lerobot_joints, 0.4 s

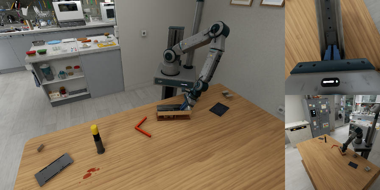R joints -68 50 -35 128 9 22 105, 381 137 76, 9 -43 -90, -96 -28 4, 6. Torso joints 572. Base. Camera 1259 87 811, -78 -22 -59, -27 96 -2
{"j1.pos": -68.4, "j2.pos": 50.0, "j3.pos": -35.2, "j4.pos": 127.6, "j5.pos": 9.0, "j6.pos": 22.4, "j7.pos": 104.9, "grip.pos": 6, "t1.pos": 571.7, "forward.pos": 0.0, "left.pos": 0.0, "turn_left.pos": 0.0}

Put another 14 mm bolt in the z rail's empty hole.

{"j1.pos": -68.1, "j2.pos": 50.1, "j3.pos": -35.1, "j4.pos": 127.4, "j5.pos": 9.0, "j6.pos": 22.3, "j7.pos": 104.7, "grip.pos": 0, "t1.pos": 571.7, "forward.pos": 0.0, "left.pos": 0.0, "turn_left.pos": 0.0}
